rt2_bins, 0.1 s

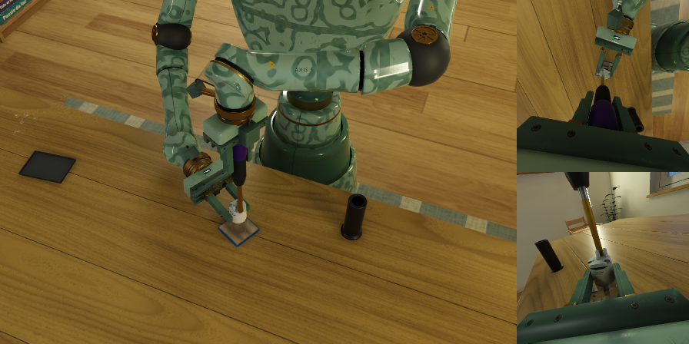R 471 -17 64, 49 86 -14, 87 -50 0, 35. L 481 -1 246, 1 -1 -100, -90 44 -2, 35. Base. Camera 1075 285 989, -60 -25 -76, -37 93 -1

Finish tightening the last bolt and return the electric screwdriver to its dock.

0 128 128 128 128 128 128 179 128 127 127 128 128 128 198 128 128 128
